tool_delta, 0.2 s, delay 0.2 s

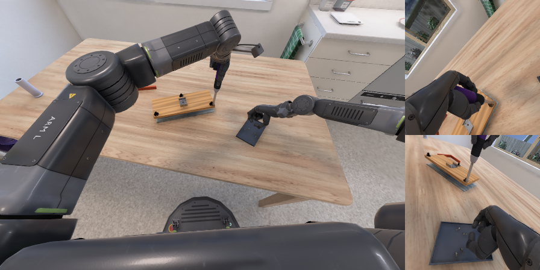R 240 523 391, -27 95 -15, -54 -2 84, 2, tips 17 35 106, 18 59 107, 6 43 74, -10 40 66, -22 39 60. L 72 358 501, -11 99 -2, -23 -5 -97, 22, tips 16 -26 124, 23 -61 124, 7 -64 125, -10 -43 56, -22 -42 51. Base. Head -3 53. Camera 558, 0 85 53, 100 0 0

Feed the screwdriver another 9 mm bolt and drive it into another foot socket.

R499501500500500500499t500500500i500500500m500500500r500500499l500500500 L500501510499500500485t502469488i498513495m499515493r500500500l501501500 B500500500
